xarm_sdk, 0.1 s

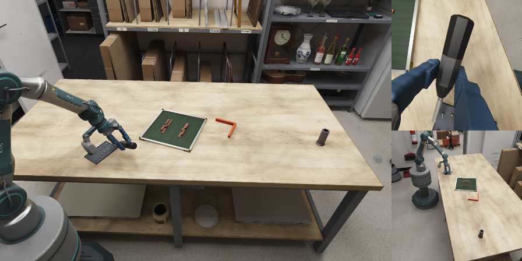R 420 -324 73, -2 -48 -88, -84 49 -24, 33. Base. Camera -473 -708 926, 77 2 -63, 3 -100 1
arm.set_servo_cartesian([420.0, -323.5, 73.3, -164.5, -24.1, -126.5])
arm.set_gripper_position(309)
base.move(0.0, 0.0, 0.0)

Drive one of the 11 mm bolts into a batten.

arm.set_servo_cartesian([413.5, -309.2, 64.1, -165.2, -22.8, -126.8])
arm.set_gripper_position(6)
